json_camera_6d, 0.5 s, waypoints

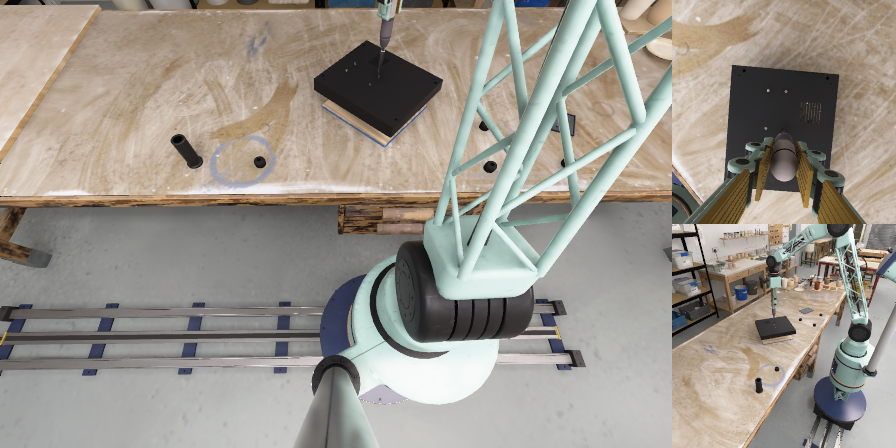R 134 -541 641, 0 41 91, 70 -65 29, 31. Base. Head -26 65. Camera 653, 0 -42 -91
{"arm": {"position": [0.134, -0.541, 0.641], "rotation": [-0.713, -0.642, 0.283, 0.701, -0.651, 0.290], "gripper": 0.031}, "base": [0.000, 0.000, 0.000], "head": [-0.454, 1.135]}

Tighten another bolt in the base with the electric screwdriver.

{"arm": {"position": [0.134, -0.538, 0.648], "rotation": [-0.713, -0.642, 0.283, 0.701, -0.651, 0.290], "gripper": 0.000}, "base": [0.000, 0.000, 0.000], "head": [-0.453, 1.135]}
